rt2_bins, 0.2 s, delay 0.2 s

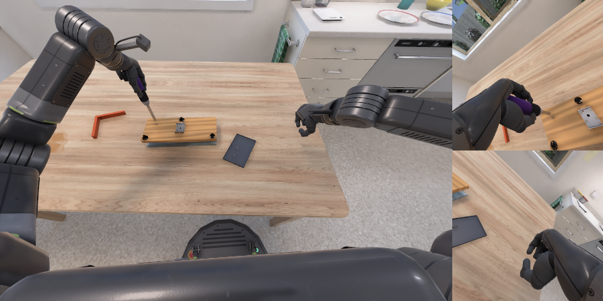R 441 -286 143, 0 0 -100, 100 0 0, 2, tips 18 34 107, 18 60 108, 7 43 74, -10 40 66, -21 39 60. L 595 268 215, -7 3 -100, -99 -13 7, 22, tips 15 -28 123, 23 -64 125, 5 -66 124, -10 -43 56, -22 -42 50. Base. Head -3 53. Camera 107 -5 559, 53 -4 -85, -6 -100 0

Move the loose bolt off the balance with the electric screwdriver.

0 128 128 128 128 128 128 248 128 128 128 128 128 128 128 128 128 128 128 128 128 128 128 122 128 126 128 128 128 236 128 128 128 128 128 128 128 128 128 128 128 128 128 128 128 128 128 128 128 128
